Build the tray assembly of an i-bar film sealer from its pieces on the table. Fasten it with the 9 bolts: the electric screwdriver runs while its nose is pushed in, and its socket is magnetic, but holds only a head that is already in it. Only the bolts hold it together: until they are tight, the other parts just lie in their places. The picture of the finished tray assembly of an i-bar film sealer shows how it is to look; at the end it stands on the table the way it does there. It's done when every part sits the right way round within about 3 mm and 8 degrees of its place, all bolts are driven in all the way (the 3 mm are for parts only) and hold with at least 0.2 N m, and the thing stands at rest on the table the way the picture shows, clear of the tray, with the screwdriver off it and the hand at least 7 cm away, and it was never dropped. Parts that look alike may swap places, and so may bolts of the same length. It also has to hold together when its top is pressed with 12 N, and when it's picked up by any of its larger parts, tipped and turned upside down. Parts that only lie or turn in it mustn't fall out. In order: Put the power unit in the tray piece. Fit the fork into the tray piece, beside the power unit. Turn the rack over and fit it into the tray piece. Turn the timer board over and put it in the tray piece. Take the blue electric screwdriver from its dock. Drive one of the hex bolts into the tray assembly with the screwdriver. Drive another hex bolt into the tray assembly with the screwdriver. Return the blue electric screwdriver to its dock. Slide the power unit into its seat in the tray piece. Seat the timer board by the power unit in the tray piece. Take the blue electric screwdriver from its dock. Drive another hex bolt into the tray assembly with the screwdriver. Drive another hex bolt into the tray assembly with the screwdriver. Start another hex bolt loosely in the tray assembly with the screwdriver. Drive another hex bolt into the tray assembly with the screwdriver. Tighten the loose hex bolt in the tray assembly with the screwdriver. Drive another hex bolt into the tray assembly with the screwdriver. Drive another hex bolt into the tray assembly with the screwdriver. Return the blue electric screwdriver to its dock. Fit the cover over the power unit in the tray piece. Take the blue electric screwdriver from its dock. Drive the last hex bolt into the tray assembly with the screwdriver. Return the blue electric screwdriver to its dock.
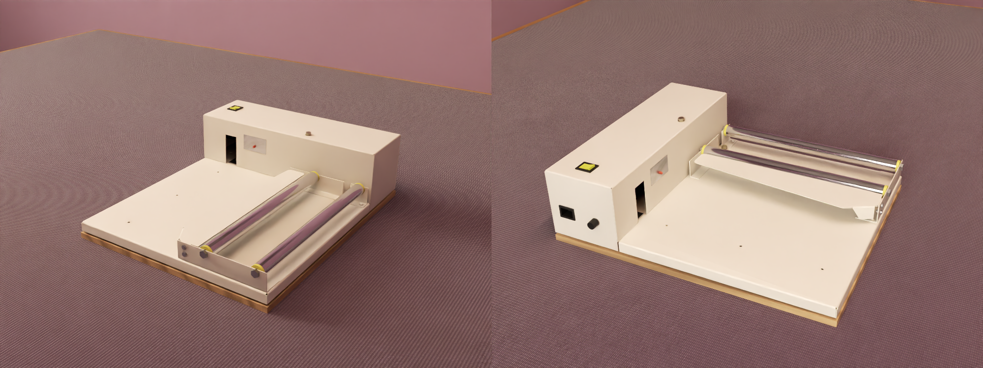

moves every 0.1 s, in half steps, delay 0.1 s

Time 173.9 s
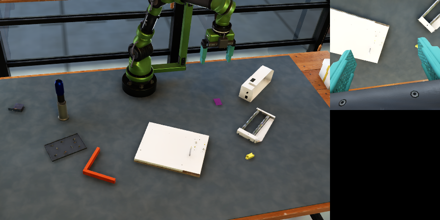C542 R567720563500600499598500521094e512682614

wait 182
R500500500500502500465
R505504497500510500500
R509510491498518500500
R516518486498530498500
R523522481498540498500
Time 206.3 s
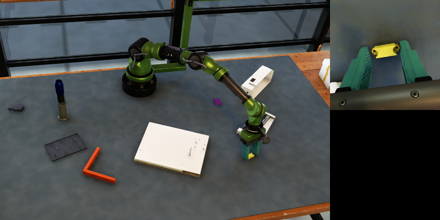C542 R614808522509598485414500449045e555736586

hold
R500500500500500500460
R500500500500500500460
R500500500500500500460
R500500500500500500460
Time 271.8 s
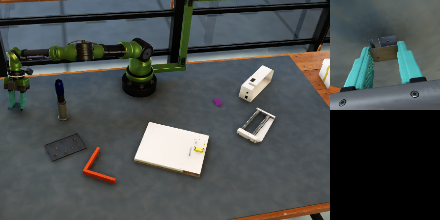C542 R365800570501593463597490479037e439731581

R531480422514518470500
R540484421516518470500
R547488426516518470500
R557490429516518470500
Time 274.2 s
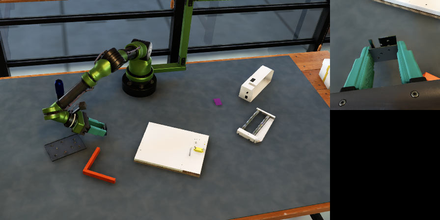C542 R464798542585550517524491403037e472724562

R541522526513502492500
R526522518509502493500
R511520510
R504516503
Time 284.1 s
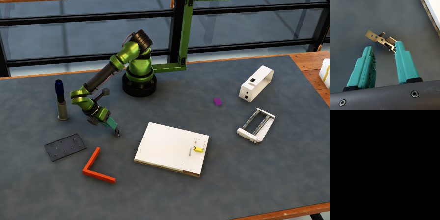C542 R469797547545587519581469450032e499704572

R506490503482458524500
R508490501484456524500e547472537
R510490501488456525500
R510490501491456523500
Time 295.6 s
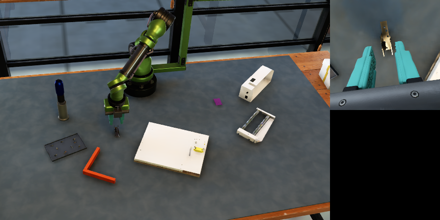C542 R472793548496599516598500521032e516694588

R501532494
R501536494
R501536496
R500532500
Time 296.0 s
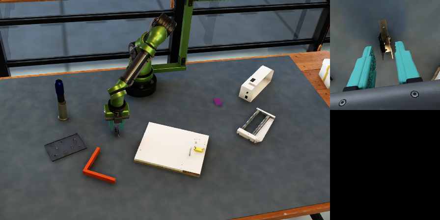C542 R473801547496599516598500521032e517698583

R500526502
R499520504
R499514504
R500510502
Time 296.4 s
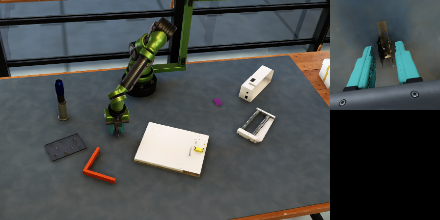C542 R473806547496599516598500521032e517700581

hold
hold
R500500500500500500468
hold
hold
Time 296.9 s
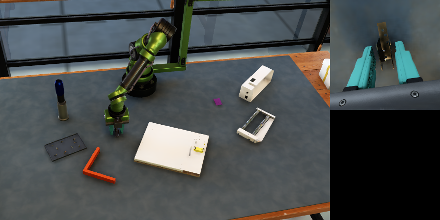C542 R473806547496599516598500521031e517700581

hold
hold
hold
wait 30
R500496500
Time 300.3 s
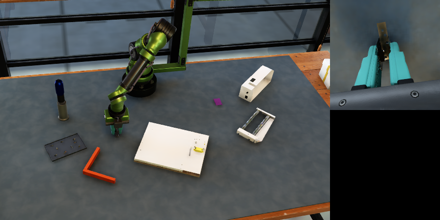C542 R473806547496599516598500521018e517700580

R500490500
R506482499500498500500
R516474500500494500500
R531470498500490500500
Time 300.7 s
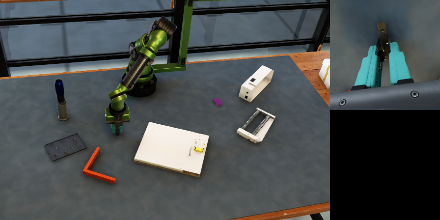C542 R474802547496599516597500523018e517698584

R547466495500484500500e521480537
R562464493498478500500
R576464493498474498500
R582468491498472498500
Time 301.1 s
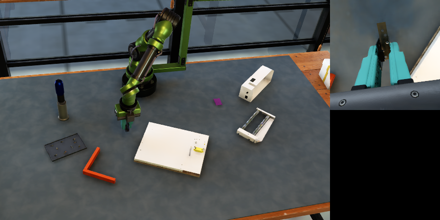C542 R487795546494599514592500538018e521693593

R584474490498470500500e521488539
R586478490500470500500
R586480490500470498500
R587484488498470498500
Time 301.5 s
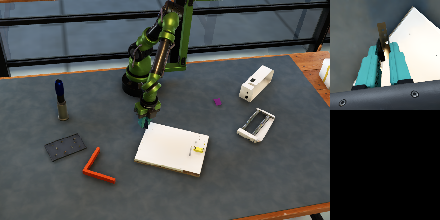C542 R506789544491599512581501559018e525690601

R586488490498470500500
R588490490500468500500e528508514
R590494491500468500500
R590498491500470500500
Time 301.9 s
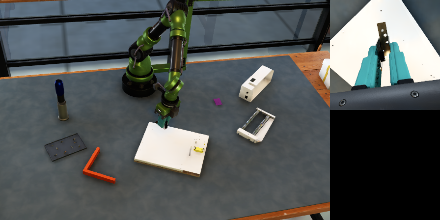C542 R526787542488599508565501576018e530692604

R590500491500470502500
R590506491500468502500
R588510490500468500500
R584514492500470500500
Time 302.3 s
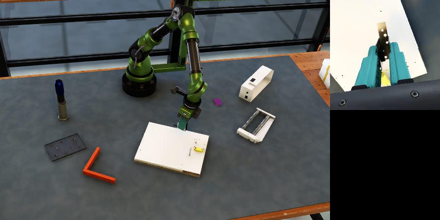C542 R546788540485599505545502589018e537696604

R578518493502472500500e537532493
R568522493502476502500
R553526495500484500500
R535528495500490500500
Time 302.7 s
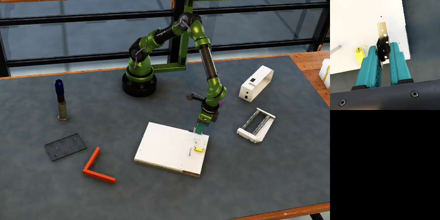C542 R561793539483599504528501596018e544703602

R519528495500494500500
R507524497
R502518498
R500512500
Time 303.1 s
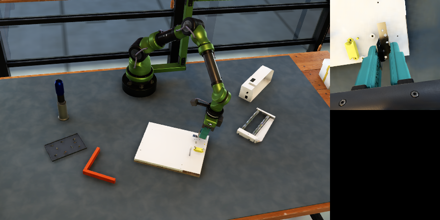C542 R564798538483598503526501597018e547707600

R500506500
hold
hold
hold
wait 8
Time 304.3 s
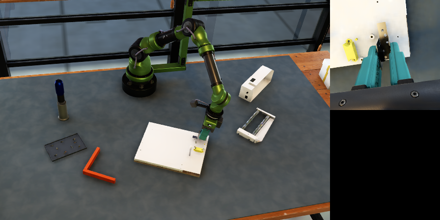C542 R564799538483599503526501597018e547707600

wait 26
R500502500
R500504500
R500506500
R500506500500498500500
R500504500
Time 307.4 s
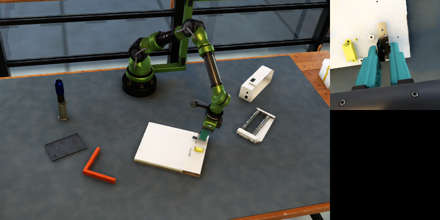C542 R564800538483599503525501597018e547707600

R500504498
R500504498
R500504498
hold
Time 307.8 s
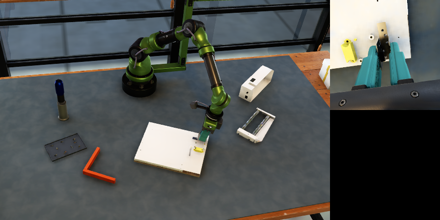C542 R564801538483599503525501597018e547708599

R500502500
R500502502
hold
R498500500
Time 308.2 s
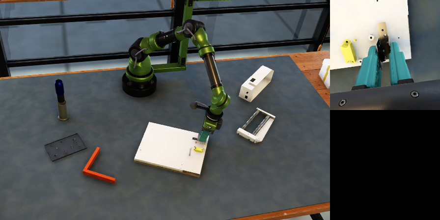C542 R564801538483599503525501597018e547708599

hold
R498500498
R500500498
R502502498
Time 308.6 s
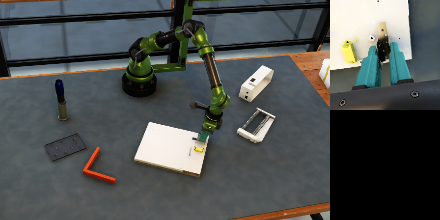C542 R563801538483599503525501597018e547708599

R502502500
R500502502498500500500
hold
R500502500
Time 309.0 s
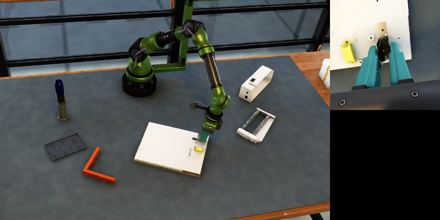C542 R564802538483599502525502597018e547708599

hold
R500502500
hold
hold
R500500500
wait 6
R500500500500500500514
R500500500500500500509
hold
hold
hold
hold
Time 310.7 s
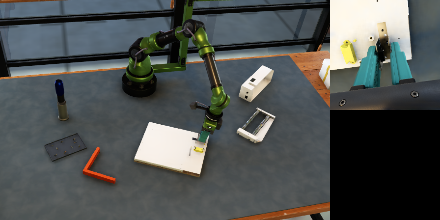C542 R564802538483599502525502597027e547708599

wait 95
R502492498
R504482499
R506470499
R508460499
